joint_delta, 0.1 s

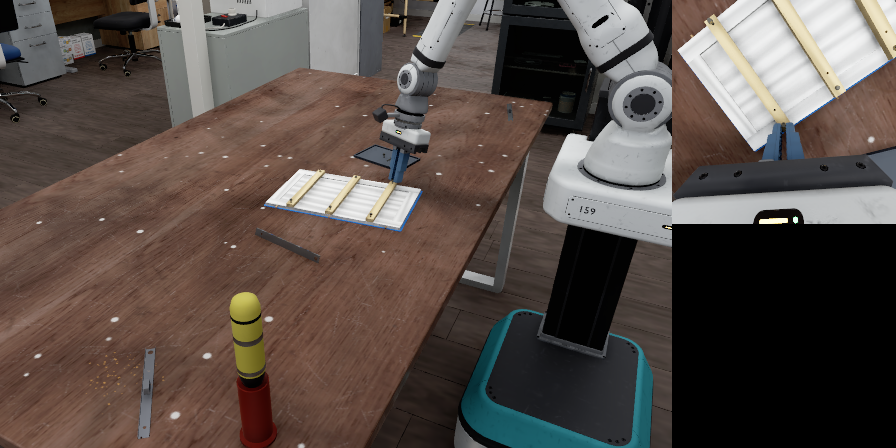R joints 86 36 122 34 21 -95, 131 -460 32, 20 -9 -98, -40 -92 0, 6. Torso joints 463. Base. Camera 1252 -32 603, -76 -40 -51, -46 89 0

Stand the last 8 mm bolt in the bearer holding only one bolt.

R500499500500501500499 B500500500
